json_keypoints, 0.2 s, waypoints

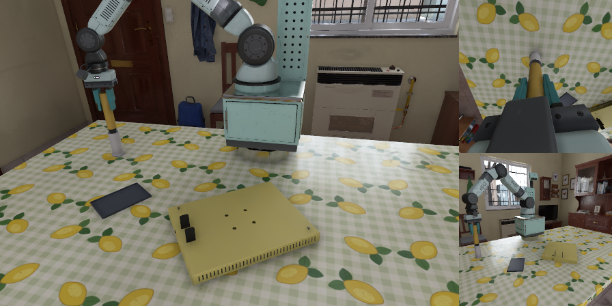R 138 -541 952, 0 0 -100, -27 96 0, 31. Camera 1001 154 1282, -85 -25 -46, -26 96 -4
{"arm": {"points": [137.6, -541.3, 1071.6, 144.6, -565.4, 951.5, 131.0, -516.2, 951.7]}}

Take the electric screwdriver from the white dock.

{"arm": {"points": [137.5, -540.4, 1111.9, 140.3, -550.1, 991.9, 135.0, -530.8, 991.9]}}
